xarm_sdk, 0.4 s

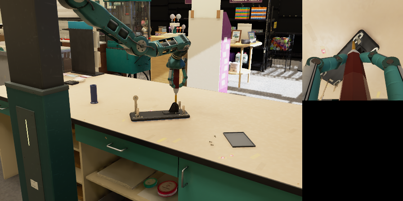R 623 -117 159, 1 1 -100, -51 -86 -1, 24, tips 0 -19 151, 20 12 151, -15 9 151. Base. Camera -717 -969 543, 76 58 -28, 60 -80 -1
arm.set_servo_cartesian([623.2, -117.5, 158.8, -179.4, -0.3, -31.0])
arm.set_gripper_position(136)
arm.move_thumb(0.0, -19.4, 151.1)
arm.move_index(20.5, 11.8, 150.9)
arm.move_middle(-15.0, 8.7, 150.5)
base.move(0.0, 0.0, 0.0)

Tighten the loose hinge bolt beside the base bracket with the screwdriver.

arm.set_servo_cartesian([622.4, -117.2, 152.2, -179.5, 0.0, -31.0])
arm.set_gripper_position(48)
arm.move_thumb(2.0, -4.4, 143.2)
arm.move_index(-17.5, 1.8, 127.9)
arm.move_middle(12.9, 2.7, 135.5)
